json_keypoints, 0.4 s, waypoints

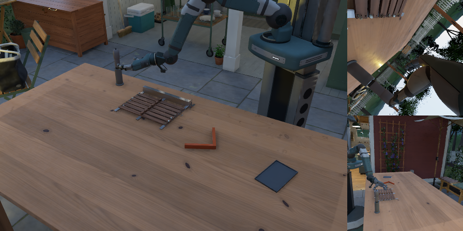R 634 -448 174, 30 -95 -12, 95 31 -9, 95, tips 15 -8 124, 21 102 125, 4 102 126. Base. Camera 1239 1015 880, -43 -71 -55, -85 52 -1
{"arm": {"points": [598.1, -334.6, 187.8, 579.1, -466.1, 178.8, 688.2, -430.7, 168.4], "thumb": [15.1, -8.3, 124.2], "index": [21.1, 101.8, 125.4], "middle": [4.3, 101.8, 125.7]}, "base": [0.0, 0.0, 0.000]}

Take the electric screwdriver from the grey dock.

{"arm": {"points": [601.9, -360.5, 188.8, 579.2, -491.5, 179.8, 689.9, -458.6, 169.3], "thumb": [14.9, -8.3, 124.4], "index": [21.0, 101.3, 125.6], "middle": [4.4, 102.2, 125.8]}}
